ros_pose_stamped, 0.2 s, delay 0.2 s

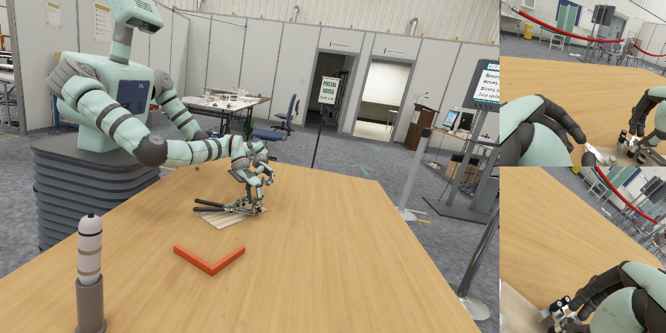R 619 -78 51, 11 -2 -99, 81 -57 10, 12, tips 12 27 104, 20 52 105, 5 52 105. L 615 40 73, -22 -84 -50, -97 25 0, 4, tips 14 -27 91, 15 -52 92, 5 -36 62. Base. Camera 739 -944 449, -16 94 -30, 97 21 14
right_pose: {position: {x: 0.6193, y: -0.0784, z: 0.0509}, orientation: {x: 0.885, y: 0.462, z: 0.045, w: 0.035}}
right_gripper: {position: 0.0122}
right_thumb: {thumb_x: 0.0125, thumb_y: 0.0272, thumb_z: 0.1041}
right_index: {index_x: 0.0195, index_y: 0.0521, index_z: 0.1050}
right_middle: {middle_x: 0.0052, middle_y: 0.0519, middle_z: 0.1047}
left_pose: {position: {x: 0.6151, y: 0.0404, z: 0.0734}, orientation: {x: 0.529, y: -0.686, z: 0.306, w: 0.396}}
left_gripper: {position: 0.0044}
left_thumb: {thumb_x: 0.0143, thumb_y: -0.0271, thumb_z: 0.0908}
left_index: {index_x: 0.0149, index_y: -0.0521, index_z: 0.0916}
left_middle: {middle_x: 0.0052, middle_y: -0.0361, middle_z: 0.0619}
base: {forward: 0.0000, left: 0.0000, turn_left: 0.000}

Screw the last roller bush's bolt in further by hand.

right_pose: {position: {x: 0.6206, y: -0.0777, z: 0.0604}, orientation: {x: 0.885, y: 0.462, z: 0.045, w: 0.035}}
right_gripper: {position: 0.0129}
right_thumb: {thumb_x: 0.0125, thumb_y: 0.0268, thumb_z: 0.1041}
right_index: {index_x: 0.0195, index_y: 0.0522, index_z: 0.1050}
right_middle: {middle_x: 0.0052, middle_y: 0.0518, middle_z: 0.1047}
left_pose: {position: {x: 0.6151, y: 0.0405, z: 0.0733}, orientation: {x: 0.529, y: -0.686, z: 0.306, w: 0.395}}
left_gripper: {position: 0.0045}
left_thumb: {thumb_x: 0.0144, thumb_y: -0.0270, thumb_z: 0.0908}
left_index: {index_x: 0.0149, index_y: -0.0522, index_z: 0.0917}
left_middle: {middle_x: 0.0052, middle_y: -0.0363, middle_z: 0.0617}
base: {forward: -0.0001, left: -0.0001, turn_left: 0.000}
